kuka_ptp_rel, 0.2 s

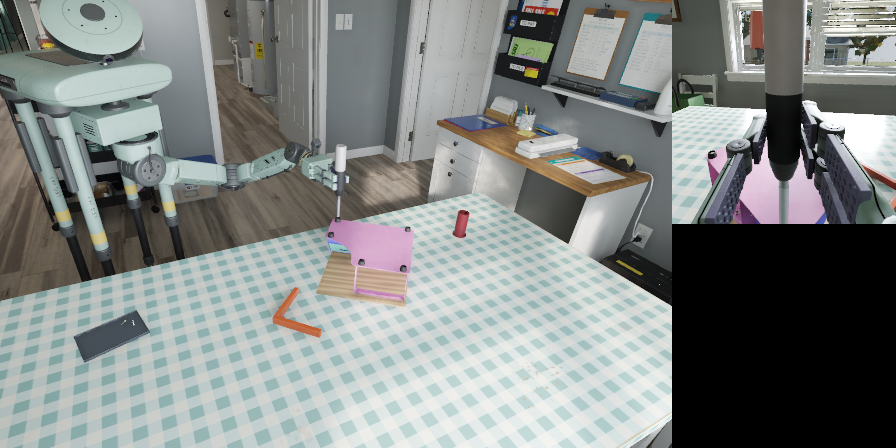R joints -88 64 63 104 77 34 30, 814 248 263, 92 -38 3, -38 -92 0, 30. Torso joints 574. Base. Camera 1407 -671 777, -46 72 -52, 83 56 3

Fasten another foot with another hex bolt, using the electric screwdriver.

PTP_REL {A1 0.54, A2 1.81, A3 -0.88, A4 -0.44, A5 -0.17, A6 0.10, A7 -1.61}
GRIP(0.0)
